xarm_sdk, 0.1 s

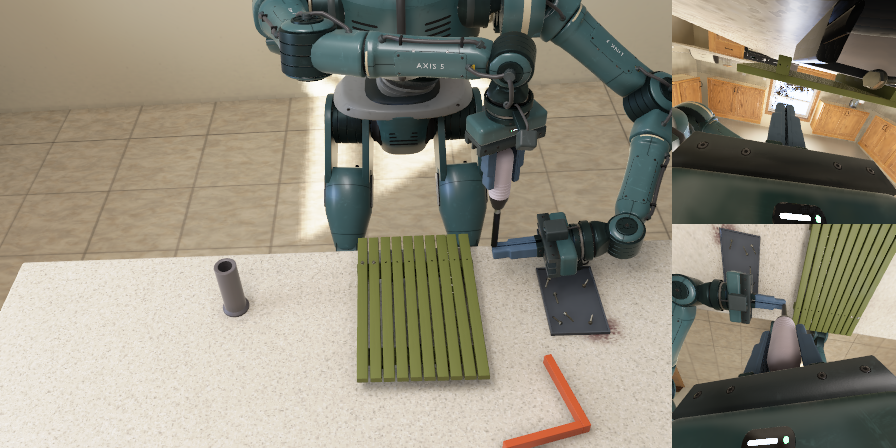R 419 150 237, 0 0 -100, 40 -92 0, 34. L 418 159 67, 2 -99 -11, 100 2 0, 1. Base. Camera 1299 -4 986, -72 -9 -69, -5 100 -8
right.set_servo_cartesian([419.0, 150.0, 236.7, -180.0, -0.2, 23.8])
right.set_gripper_position(261)
left.set_servo_cartesian([417.9, 159.1, 67.4, 179.7, 83.8, 91.0])
left.set_gripper_position(8)
base.move(0.0, 0.0, 0.0)

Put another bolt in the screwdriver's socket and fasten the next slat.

right.set_servo_cartesian([419.0, 149.9, 238.8, -179.8, -0.3, 23.8])
right.set_gripper_position(3)
left.set_servo_cartesian([417.8, 158.7, 67.3, 179.5, 83.8, 90.8])
left.set_gripper_position(0)
